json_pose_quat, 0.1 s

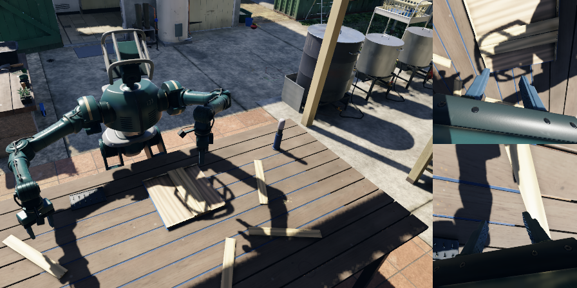R 466 -507 73, 0 -4 -100, 40 -92 4, 63. L 521 140 252, 1 0 -100, -91 42 -1, 55. Base. Camera 1412 -339 1104, -67 41 -61, 48 87 6
{"right": {"position": [0.466, -0.507, 0.073], "rotation": [0.021, 0.979, 0.202, -0.006], "gripper": 0.063}, "left": {"position": [0.521, 0.140, 0.252], "rotation": [0.002, -0.539, 0.842, -0.003], "gripper": 0.055}, "base": [0.000, 0.000, 0.000]}

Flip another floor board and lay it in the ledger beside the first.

{"right": {"position": [0.493, -0.540, 0.058], "rotation": [0.011, 0.967, 0.255, 0.000]}}
